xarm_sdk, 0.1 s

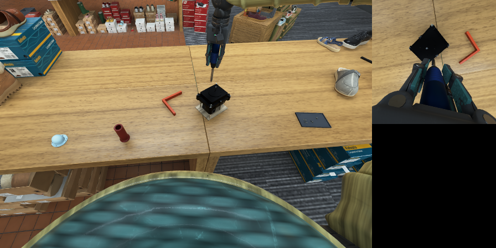R 768 -87 262, -1 0 -100, 33 95 0, 32. Base. Camera 124 3 653, 59 3 -81, 6 -100 0
arm.set_servo_cartesian([768.0, -87.0, 262.1, -180.0, -0.6, 161.0])
arm.set_gripper_position(242)
base.move(0.0, 0.0, 0.0)

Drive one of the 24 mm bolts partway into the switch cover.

arm.set_servo_cartesian([786.7, -114.9, 251.2, -179.9, -0.4, 159.0])
arm.set_gripper_position(0)
